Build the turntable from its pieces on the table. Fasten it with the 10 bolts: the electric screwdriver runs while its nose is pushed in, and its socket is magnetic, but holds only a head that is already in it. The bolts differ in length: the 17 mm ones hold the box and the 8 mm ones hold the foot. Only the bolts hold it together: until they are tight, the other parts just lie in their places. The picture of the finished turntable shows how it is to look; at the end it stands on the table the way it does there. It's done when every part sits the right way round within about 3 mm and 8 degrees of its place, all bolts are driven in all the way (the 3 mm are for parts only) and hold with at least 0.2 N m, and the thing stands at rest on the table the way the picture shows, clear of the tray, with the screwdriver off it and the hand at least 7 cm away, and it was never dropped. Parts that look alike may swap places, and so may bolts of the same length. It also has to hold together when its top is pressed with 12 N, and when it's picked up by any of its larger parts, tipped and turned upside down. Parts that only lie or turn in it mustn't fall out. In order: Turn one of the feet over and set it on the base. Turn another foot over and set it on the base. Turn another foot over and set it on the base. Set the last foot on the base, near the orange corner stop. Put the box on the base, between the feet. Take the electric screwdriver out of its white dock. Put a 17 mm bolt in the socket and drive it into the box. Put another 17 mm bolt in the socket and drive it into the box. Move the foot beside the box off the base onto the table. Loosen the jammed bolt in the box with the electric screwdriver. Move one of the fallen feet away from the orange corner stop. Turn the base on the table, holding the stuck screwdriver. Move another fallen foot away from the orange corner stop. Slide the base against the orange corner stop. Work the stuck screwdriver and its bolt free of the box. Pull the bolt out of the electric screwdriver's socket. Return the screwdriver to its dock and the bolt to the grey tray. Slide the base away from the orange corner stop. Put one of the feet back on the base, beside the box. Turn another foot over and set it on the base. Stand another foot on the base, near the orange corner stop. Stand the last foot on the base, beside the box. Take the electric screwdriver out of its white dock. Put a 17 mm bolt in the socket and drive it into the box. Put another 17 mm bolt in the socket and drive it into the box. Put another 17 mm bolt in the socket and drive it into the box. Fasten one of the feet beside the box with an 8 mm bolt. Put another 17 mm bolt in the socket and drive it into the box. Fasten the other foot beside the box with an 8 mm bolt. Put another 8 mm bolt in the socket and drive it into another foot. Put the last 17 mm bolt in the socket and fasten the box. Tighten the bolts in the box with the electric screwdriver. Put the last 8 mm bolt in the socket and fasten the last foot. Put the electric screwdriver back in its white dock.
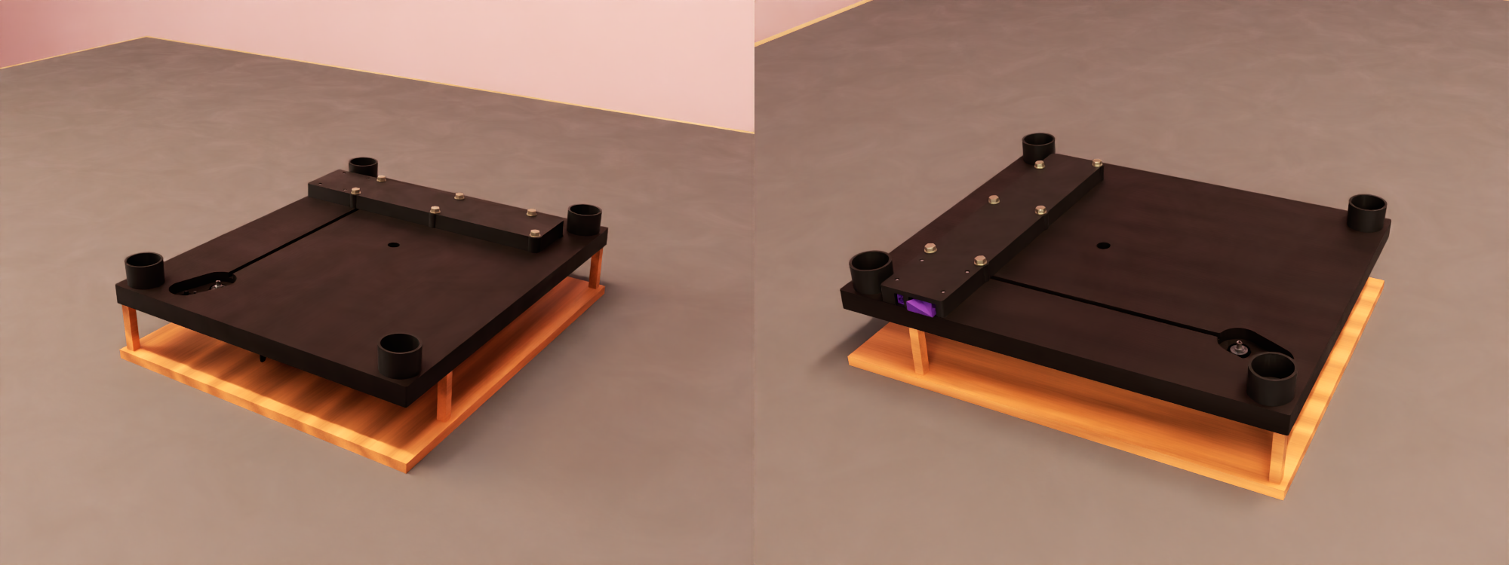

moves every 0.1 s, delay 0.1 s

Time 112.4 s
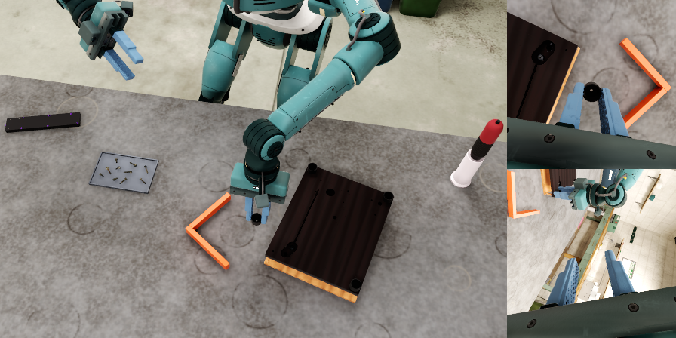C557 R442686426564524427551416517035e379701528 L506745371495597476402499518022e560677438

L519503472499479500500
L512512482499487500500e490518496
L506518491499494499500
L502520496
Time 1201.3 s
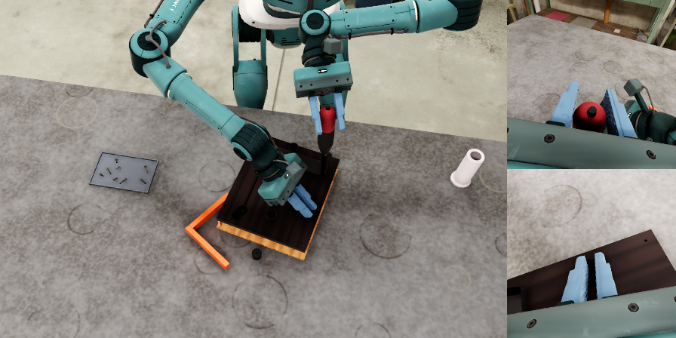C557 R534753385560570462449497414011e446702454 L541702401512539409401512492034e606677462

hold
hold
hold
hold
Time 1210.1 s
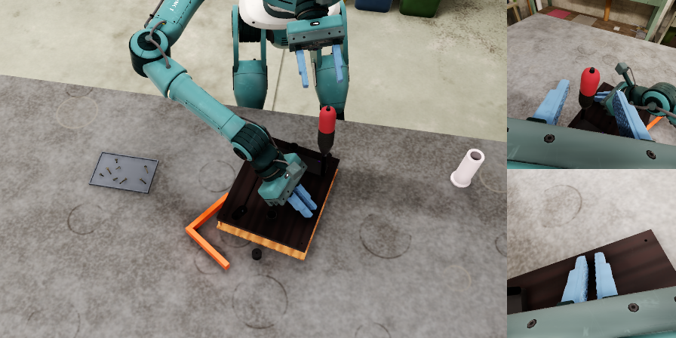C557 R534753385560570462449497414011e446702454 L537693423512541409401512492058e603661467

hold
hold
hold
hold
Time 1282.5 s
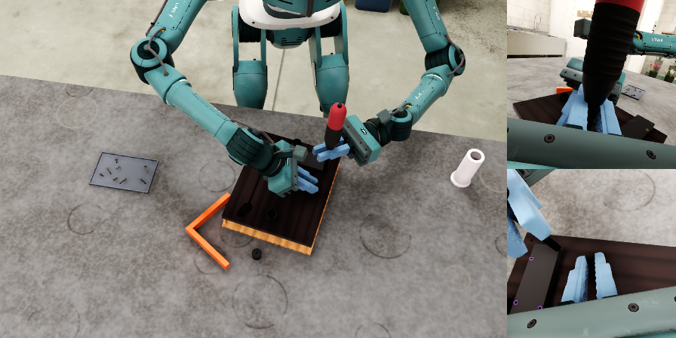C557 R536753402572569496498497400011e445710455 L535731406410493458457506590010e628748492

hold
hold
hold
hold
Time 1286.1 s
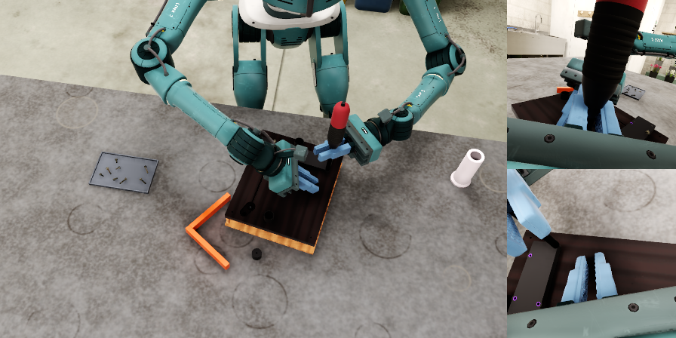C557 R536753402572569496498497400011e445710455 L536730407410493458457505590010e628747492

hold
L499492496
hold
hold
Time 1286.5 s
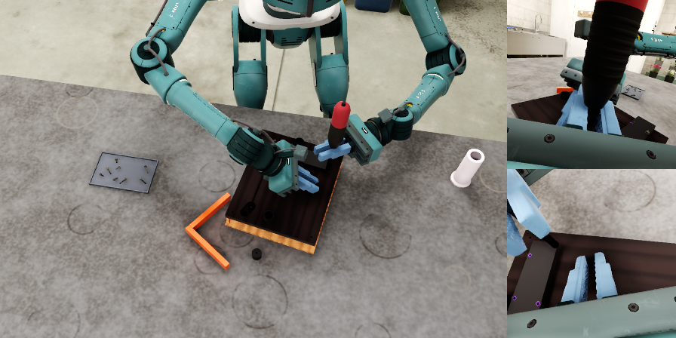C557 R536753402572569496498496400011e445710455 L536730407410493458457506590010e628748492

hold
hold
hold
hold
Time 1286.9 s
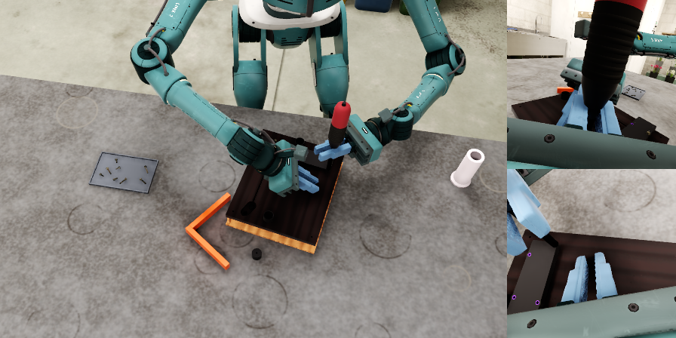C557 R536753402572569496498497400011e445710455 L536730407410492458457506590010e628748493

hold
hold
hold
hold
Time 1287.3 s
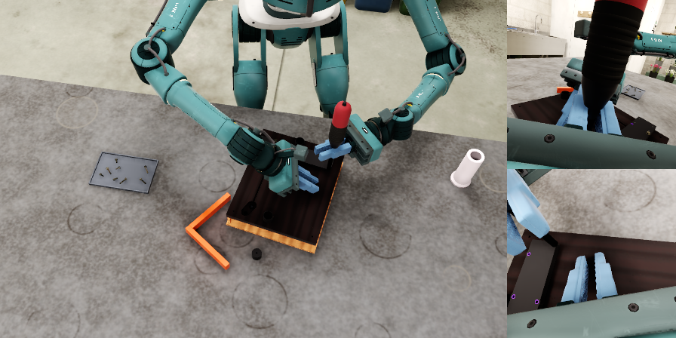C557 R536753402572569496498497400011e445710455 L536730407410492458457506590010e628748493

hold
hold
hold
hold
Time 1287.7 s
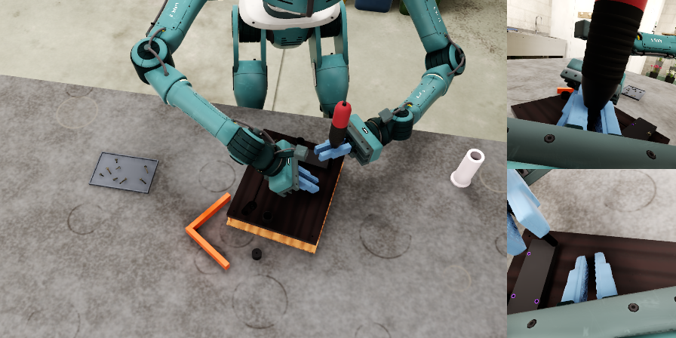C557 R536753402572569496498497400011e445710455 L536730407410492458457506590010e628748493

hold
hold
hold
hold
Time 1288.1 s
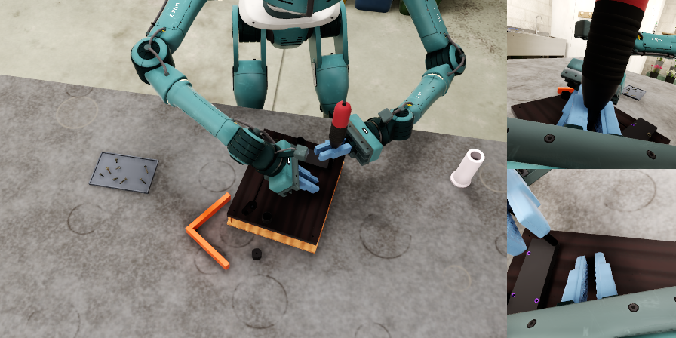C557 R536753402572569496498497400011e445710455 L536730407410492458457506590010e628748493

hold
R496531505
L498491496
L498491497
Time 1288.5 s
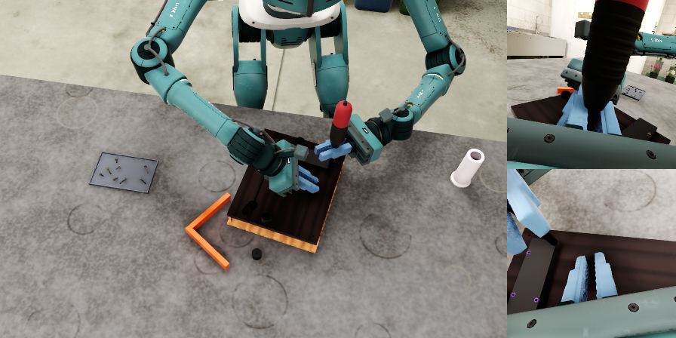C557 R536753402572569496498497400011e445710455 L536730407410492457457506590010e628748493

hold
hold
hold
hold
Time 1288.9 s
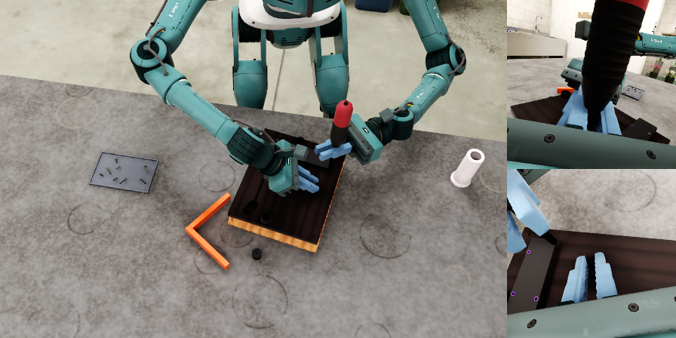C557 R536753402572569496498497400011e445710455 L536730407410492457457506590010e628748493

hold
hold
hold
hold
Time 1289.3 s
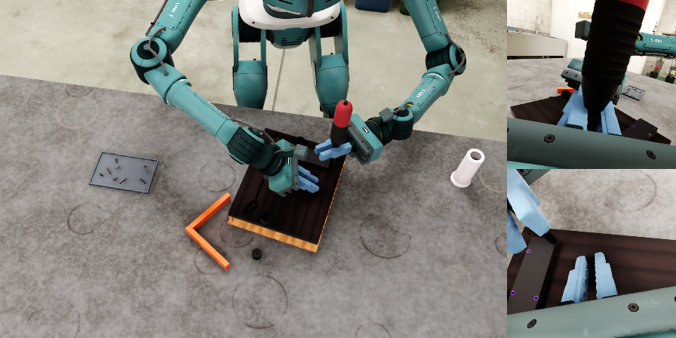C557 R536753402572569496498497400011e445710455 L536730407410492457457506590010e628748493

hold
hold
hold
hold
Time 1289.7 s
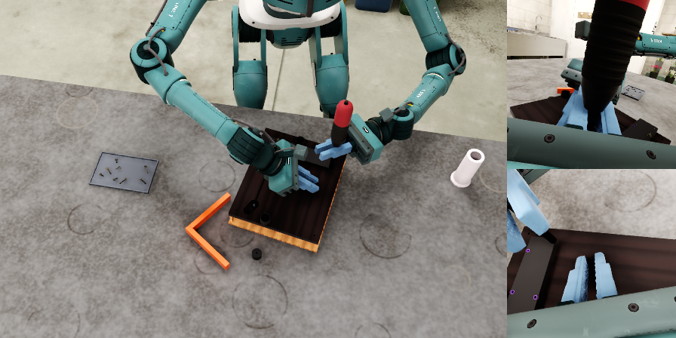C557 R536753402572569496498497400011e445710455 L536730407410492457457506590010e628748493

hold
hold
hold
hold
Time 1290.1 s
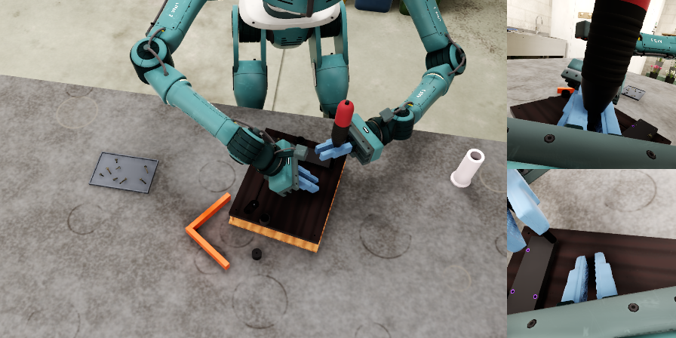C557 R536753402572569496498497400011e445710455 L537730407410492457457506590010e628748493

hold
hold
hold
hold
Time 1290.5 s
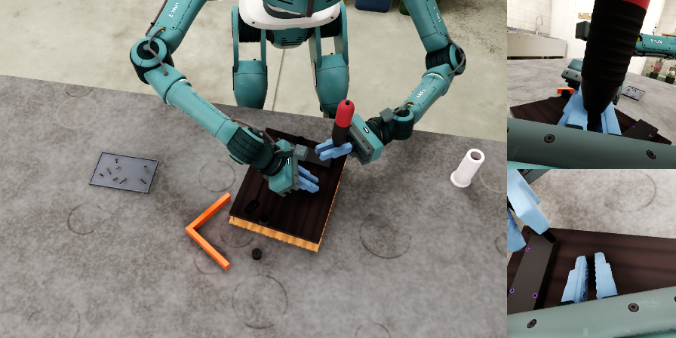C557 R536753402572569496498497400011e445710455 L537730407410492457457506590010e628748493

hold
hold
hold
hold
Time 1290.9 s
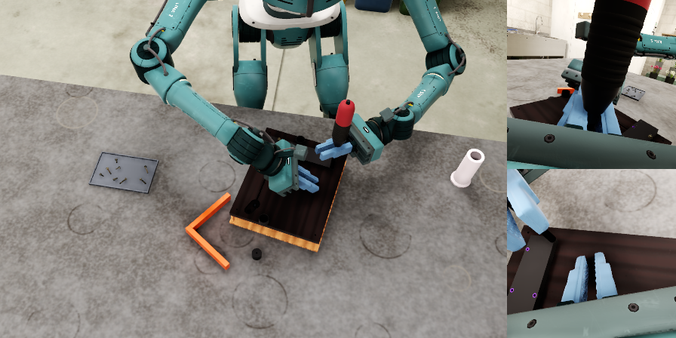C557 R536753402572569496498497400011e445710455 L537730407410492457457506590010e629748493

L497491496
R497532505 L497491497
L498490498
L498490498
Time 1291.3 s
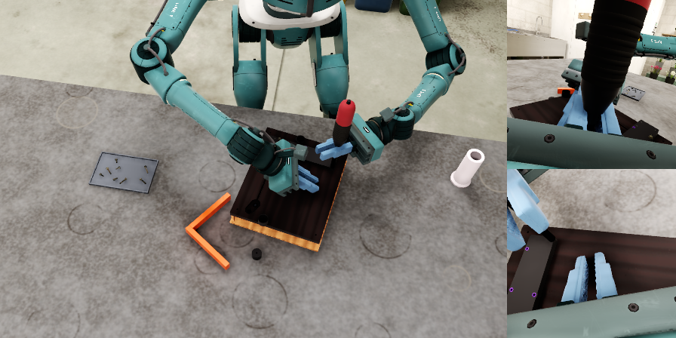C557 R536753402572569496498497400011e445710455 L537730407410492457457506590010e629748493

hold
hold
hold
hold
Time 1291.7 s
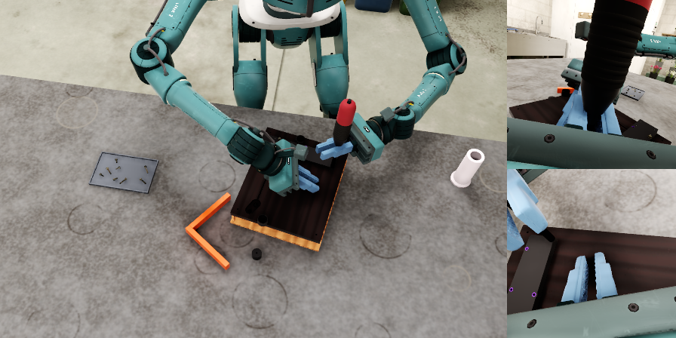C557 R536753402572569496498497400011e445710455 L537730407410492457457506590010e629748493

hold
hold
hold
R496532505
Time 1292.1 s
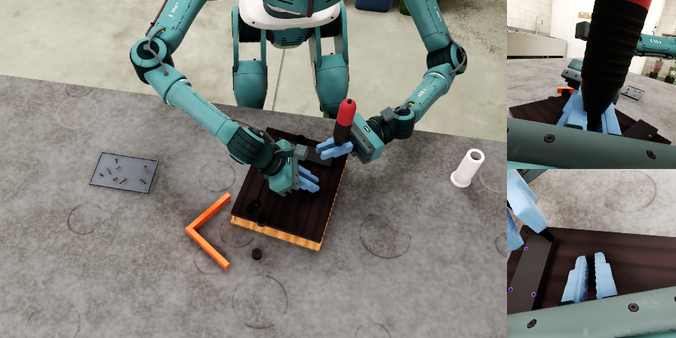C557 R536753402572569496498497400011e445710455 L537730408410492457457506590010e629748494

L497490496
hold
hold
hold
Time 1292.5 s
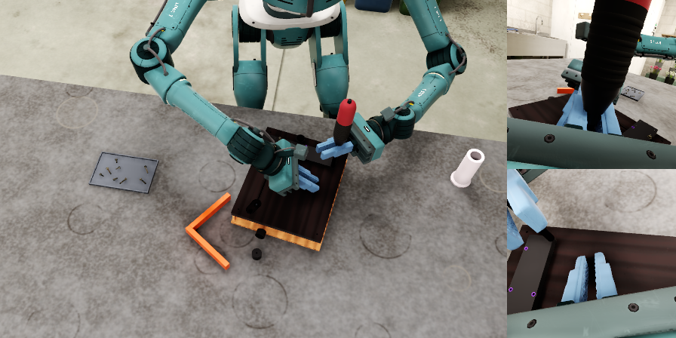C557 R536753402572569496498497400011e445710455 L537730408410492457457505590010e629748493

hold
hold
hold
hold
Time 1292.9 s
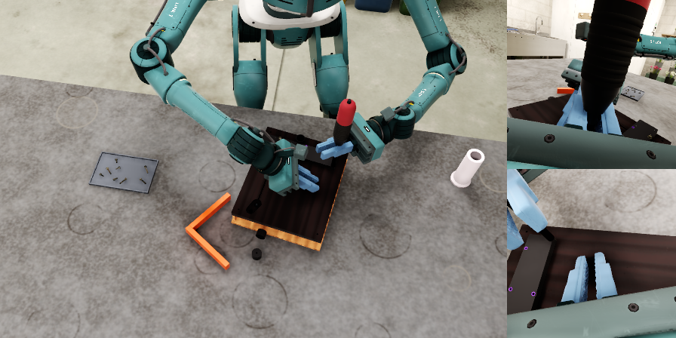C557 R536752402572569496498497400011e445709455 L537730408410491457457505590010e629748493

hold
hold
hold
hold
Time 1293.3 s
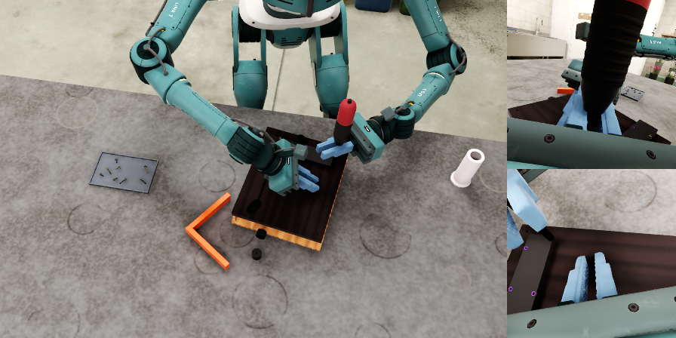C557 R536752402572569496498497400011e445709455 L537730408410491457457505590010e629748493

hold
hold
L497490497
R497532505
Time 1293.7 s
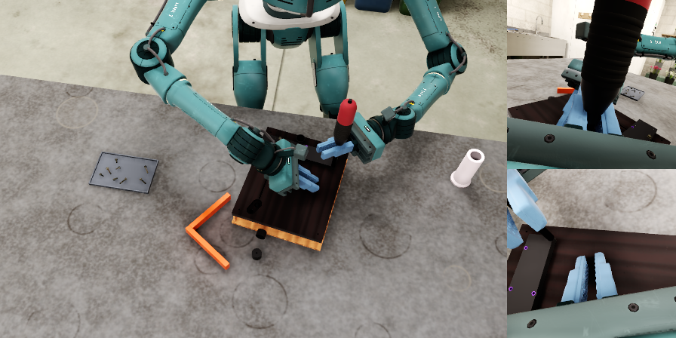C557 R536752402572569496498497400011e445709455 L537730408410492457457505590010e629748494

L498489497
L498488497
hold
hold
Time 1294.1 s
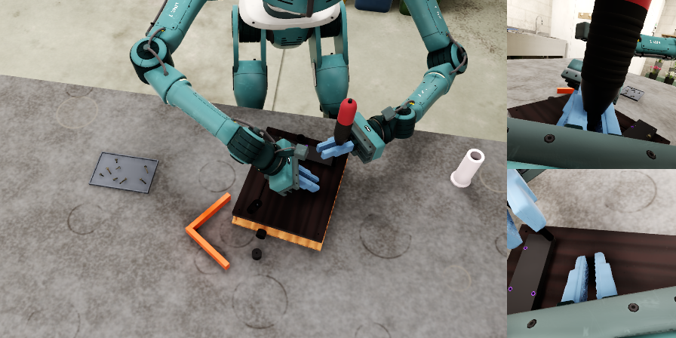C557 R537752402572569496498497400011e445709455 L537729408410492457457505590010e629748494

hold
hold
hold
hold
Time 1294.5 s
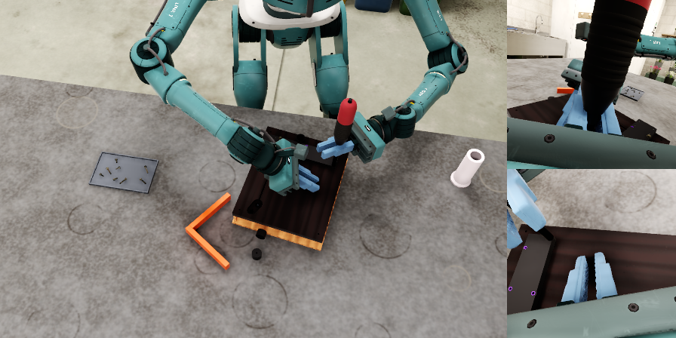C557 R537752402572569496498497400011e445709455 L538729408410492457457505590010e630747494

hold
hold
hold
hold
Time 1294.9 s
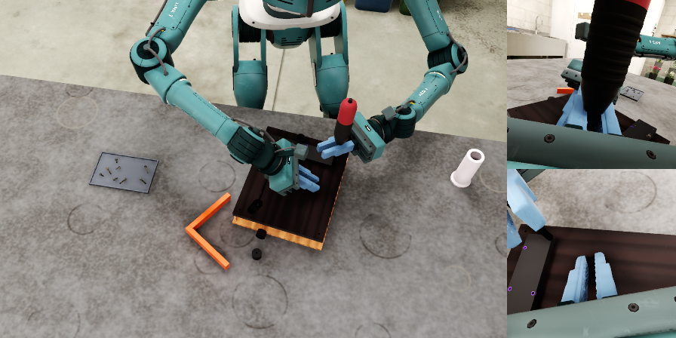C557 R537752402572569496498497400011e445709455 L538729408410492457457505590010e630747494

hold
hold
hold
hold
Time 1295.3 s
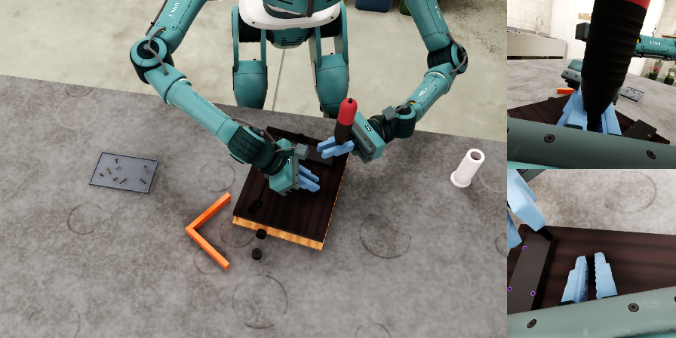C557 R537752402572569496498497400011e445709455 L538729408410492457457505590010e630747494

hold
hold
hold
hold
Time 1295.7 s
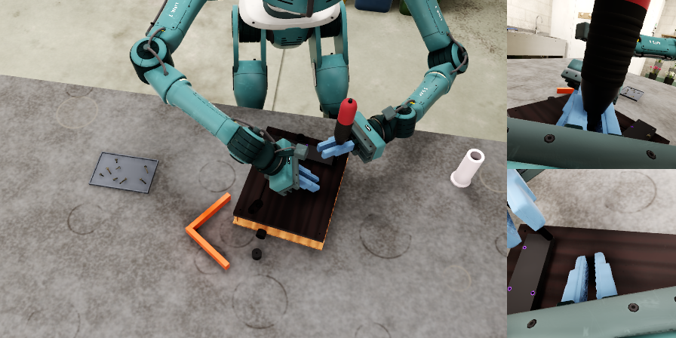C557 R537752402572569496498497400011e445709455 L538729408410492457457505590010e630747494

hold
hold
hold
hold
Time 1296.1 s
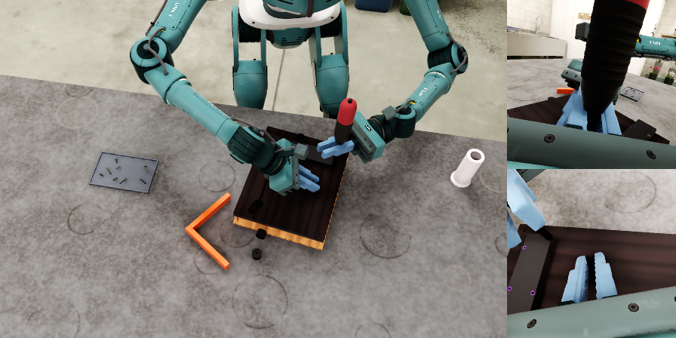C557 R537752402572569496498497400011e445709455 L538729408410492457457505590010e630747493

R496533506 L497490497
R497532506 L498489497
L498488497
L499488497
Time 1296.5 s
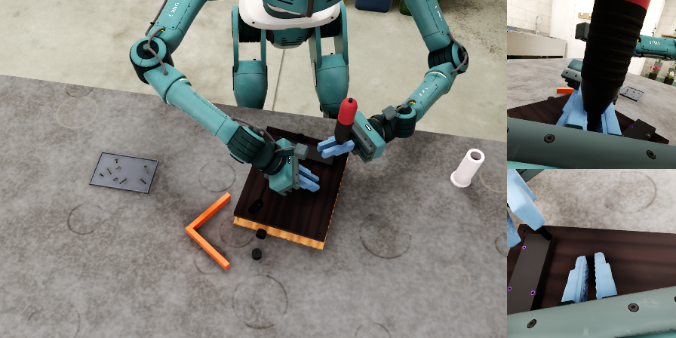C557 R537752402572569496498497400011e445709455 L538729408410492457457505590010e630747494

L499488498
L498488497
hold
hold
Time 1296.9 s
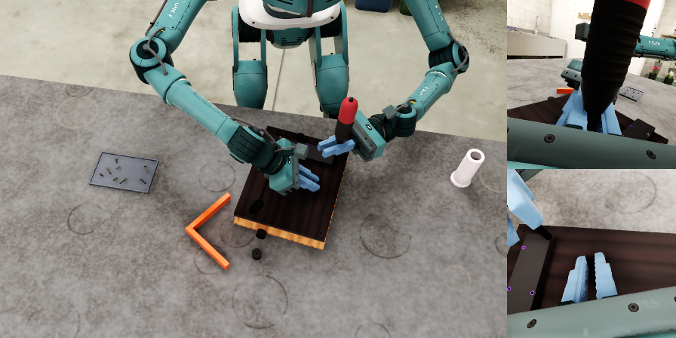C557 R537752402572569496498497400011e445709455 L538729408410492457457505590010e630747494

hold
hold
hold
hold
